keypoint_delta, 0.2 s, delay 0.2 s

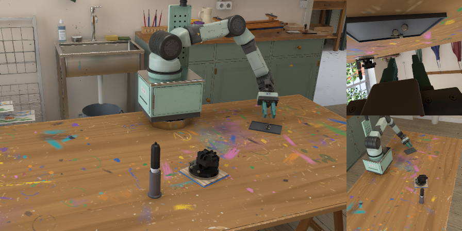R 481 704 1708, -4 49 -87, 100 0 -5, 30. Camera 775, 1 39 92, 100 -4 0

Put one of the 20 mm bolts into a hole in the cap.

R499519519518499494518499503
